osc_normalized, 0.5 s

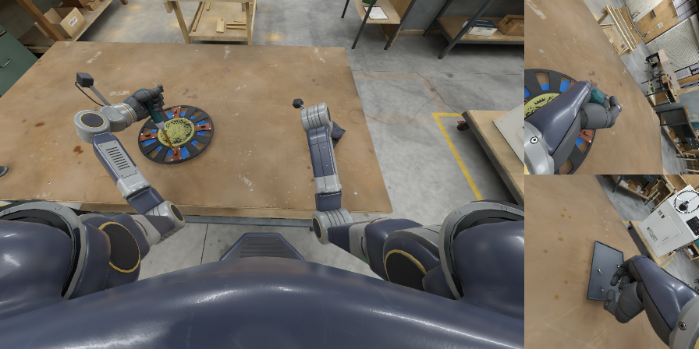R 521 -231 784, 0 0 -100, 56 -83 0, 1, tips 17 35 107, 18 59 108, 7 44 74, -10 40 66, -21 39 60. L 598 313 944, 47 -87 -14, -80 -49 35, 0, tips 35 -66 101, 20 -41 66, 5 -39 66, -10 -34 62, -22 -32 59. Base. Head 0 64. Camera 97 1 1350, 44 0 -90, 0 -100 0

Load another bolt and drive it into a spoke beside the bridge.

[0.000, 0.000, 0.000, 0.000, 0.000, 0.000, 0.99, 0.000, 0.000, 0.000, 0.000, 0.000, 0.000, 0.000, 0.000, 0.000, 0.000, 0.000, 0.000, 0.000, 0.000, 0.000, -0.225, -0.184, 0.222, 0.052, -0.254, 0.001, 1.00, 0.005, 0.005, 0.012, 0.000, 0.000, 0.000, 0.000, 0.000, 0.000, 0.000, 0.000, 0.000, 0.000, 0.000, 0.000, 0.000, 0.000, 0.000, 0.000, 0.000]
